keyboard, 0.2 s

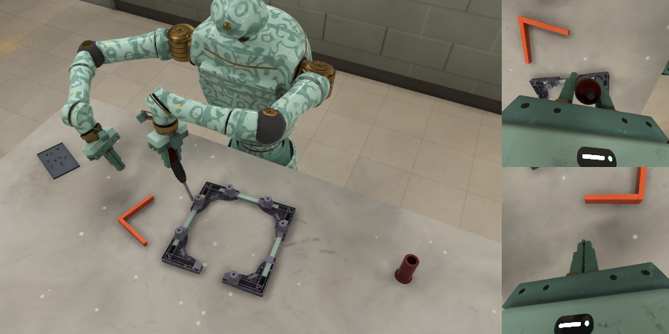R -425 1054 948, 47 85 -23, -46 1 -89, 2. L -237 967 896, 1 100 -7, 66 5 75, 32. Base. Camera 1134, 0 74 67, 100 0 0

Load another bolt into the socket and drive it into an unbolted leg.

R> d43 r4 s10 k3 l5 x2 L> d3 r20 s1 i2 q3 j4 x10
